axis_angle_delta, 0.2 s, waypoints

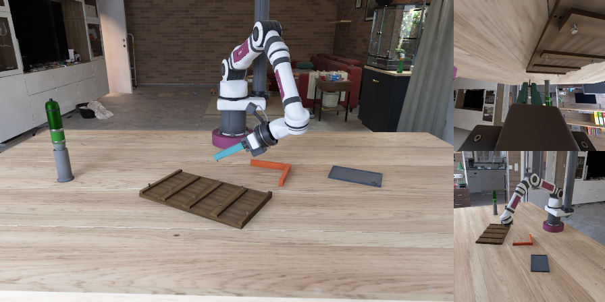R 370 -34 84, -28 -82 -50, 93 -36 7, 6. Camera 1231 17 410, -94 -3 -34, -3 100 0

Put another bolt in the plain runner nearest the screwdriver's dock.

position: 0.4 -3.7 -0.8; rotation: -0.71 0.64 -0.31 8.0; gripper: 0.3
